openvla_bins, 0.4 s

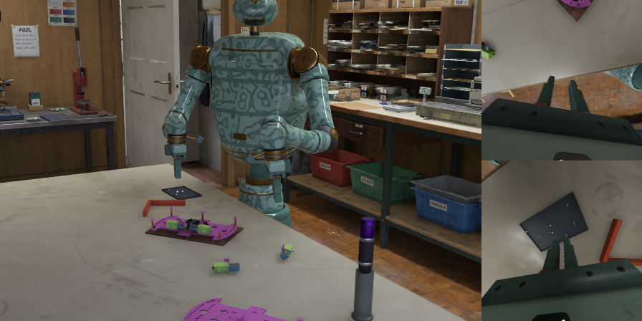R -234 52 2181, -1 97 23, 29 22 -93, 10. L 113 111 1808, 8 97 24, -5 -23 97, 28. Base. Camera 626, 1 -97 -23

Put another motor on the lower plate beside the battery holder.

128 128 128 128 128 128 23 128 128 128 128 128 128 65 142 200 98
